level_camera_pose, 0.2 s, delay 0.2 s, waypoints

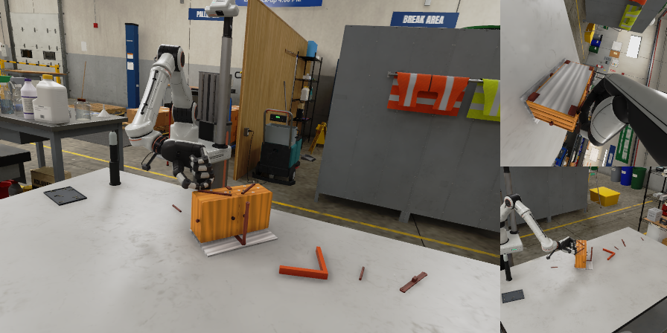R -122 342 831, 47 44 -77, 86 0 52, 0, tips 24 55 155, 26 76 157, 9 62 101, -14 58 89, -30 56 81. Base. Camera 503, 3 30 95, 100 -10 0
R470586458547544423586500552000t500500500i500500500m500500500r500500500l500500500 B500500500

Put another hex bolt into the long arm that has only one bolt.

R469586458547544423585500552000t500502499i500499500r501500501
